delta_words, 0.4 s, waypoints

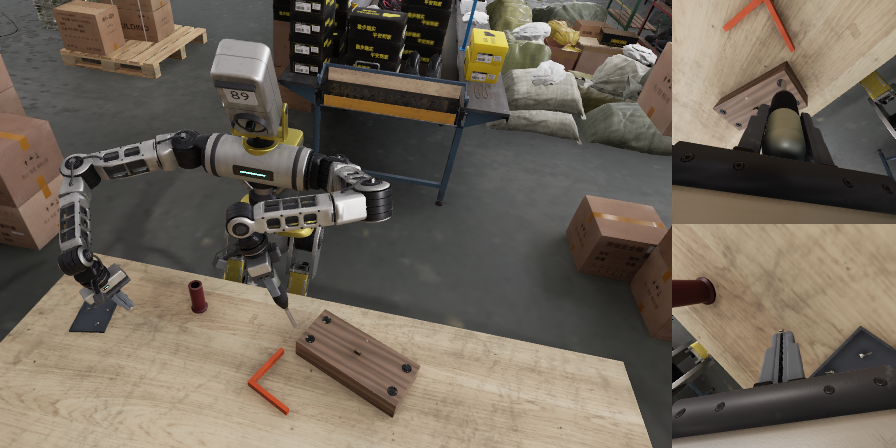R -517 1010 790, 35 93 11, -66 33 -67, 2. L -94 802 704, 31 95 -1, -19 7 98, 36. Base. Camera 1077, 5 65 76, 100 -7 0

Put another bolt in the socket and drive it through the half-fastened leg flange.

R right 90 up 21 near 37 tipnear 7 ccw 15 tipright 20 close 1 L left 48 up 42 near 10 tipnear 2 ccw 10 tipleft 8 close 10 B500500500
